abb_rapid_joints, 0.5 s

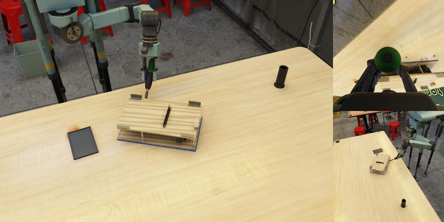R joints -111 85 71 120 78 88 26, 549 288 849, 33 -17 -93, 57 82 6, 30. Torso joints 561. Base. Camera 1669 -11 1713, -69 23 -68, 34 94 -3
MoveAbsJ [-111.3,84.5,71.0,120.3,78.4,88.2,25.6], vmax, fine, tool0;
g_MoveTo 30.2;
Set_torso [560.7];
Set_base [0.0,0.0,0.0];

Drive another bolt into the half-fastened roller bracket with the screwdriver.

MoveAbsJ [-111.8,84.6,70.5,120.3,77.9,88.5,25.9], vmax, fine, tool0;
g_MoveTo 1.5;
